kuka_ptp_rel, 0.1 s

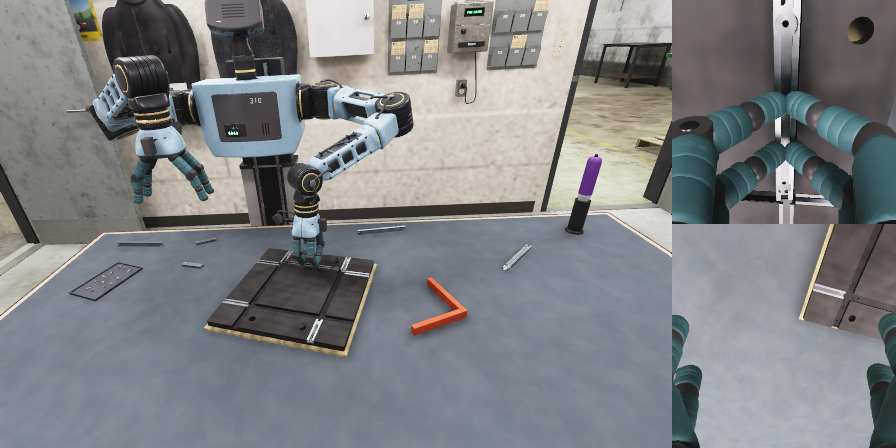R joints 93 10 -69 60 -99 110 139, 556 -59 288, 0 0 -100, 0 100 0, 112, tips 19 -66 131, 19 66 131, -19 66 131, -19 -66 131. L joints 88 50 -109 107 79 -67 44, 457 191 43, 7 -3 -100, -96 27 -7, 0, tips 19 7 130, 19 -6 129, -19 -6 128, -19 8 130. Torso joints 655. Base. Camera 1227 293 548, -89 -3 -46, -1 100 -5

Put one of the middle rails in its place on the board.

; hold
